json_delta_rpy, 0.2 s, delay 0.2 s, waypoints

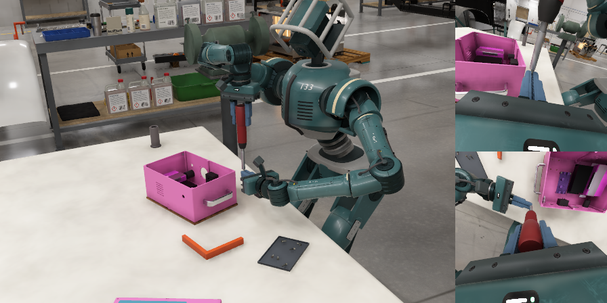R 391 77 308, 0 0 -100, 50 -87 0, 35. L 391 88 130, -8 -99 -10, -100 9 0, 2. Base. Camera 1201 1392 833, -46 -80 -38, -86 51 -5

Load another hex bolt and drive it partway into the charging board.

{"right": {"position": {"x": -0.3, "y": 0.2, "z": -7.0}, "rotation": {"roll": 0.6, "pitch": 0.1, "yaw": -0.4}, "grip": 0.00}, "left": {"position": {"x": -0.1, "y": -0.9, "z": 2.9}, "rotation": {"roll": -0.2, "pitch": -0.3, "yaw": -0.2}, "grip": 0.00}, "base": {"forward": -0.1, "left": -0.4, "turn_left": 0.0}}
